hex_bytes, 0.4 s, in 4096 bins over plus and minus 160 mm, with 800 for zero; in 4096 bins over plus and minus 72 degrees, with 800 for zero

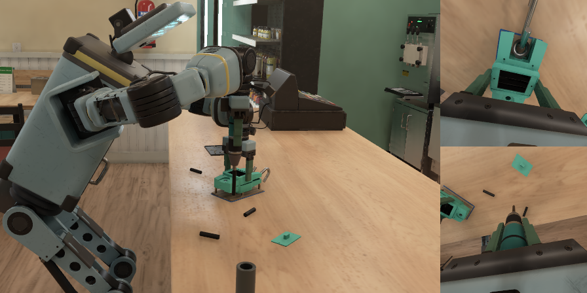R 49 318 1277, 0 100 0, 9 0 -100, 37. L 70 510 1572, 0 100 1, 69 1 -73, 85. Base. Camera 578, 1 26 97, 100 -2 0

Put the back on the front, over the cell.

800800800800800800FFF80A8007CA80080080049F800800800
